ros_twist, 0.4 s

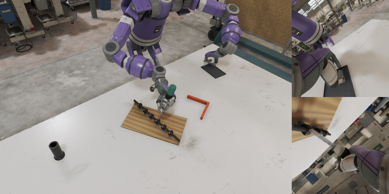R 667 -417 938, 51 -86 7, 85 48 -23, 0, tips 35 64 103, 20 38 68, 5 37 67, -9 35 60. L 376 229 767, -3 0 -100, 99 13 -3, 2, tips 18 -34 106, 18 -60 107, 6 -44 74, -10 -40 66. Base. Camera 1149 -800 1596, -61 39 -69, 53 85 1

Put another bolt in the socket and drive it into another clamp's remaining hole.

right_twist: {linear: {x: 0.026, y: 0.048, z: 0.009}, angular: {x: -0.36, y: 0.20, z: 0.00}}
right_gripper: {position: 0.000}
right_thumb: {thumb_x: 0.000, thumb_y: 0.000, thumb_z: 0.000}
right_index: {index_x: 0.000, index_y: 0.000, index_z: 0.000}
right_middle: {middle_x: 0.000, middle_y: 0.000, middle_z: 0.000}
right_ring: {ring_x: 0.000, ring_y: 0.000, ring_z: 0.000}
left_twist: {linear: {x: 0.000, y: 0.004, z: -0.014}, angular: {x: 0.00, y: 0.00, z: 0.00}}
left_gripper: {position: 0.002}
left_thumb: {thumb_x: 0.000, thumb_y: 0.000, thumb_z: 0.000}
left_index: {index_x: 0.000, index_y: 0.000, index_z: 0.000}
left_middle: {middle_x: 0.000, middle_y: 0.000, middle_z: 0.000}
left_ring: {ring_x: 0.000, ring_y: 0.000, ring_z: 0.000}
cmd_vel: {linear: {x: 0.000, y: 0.000}, angular: {z: 0.000}}
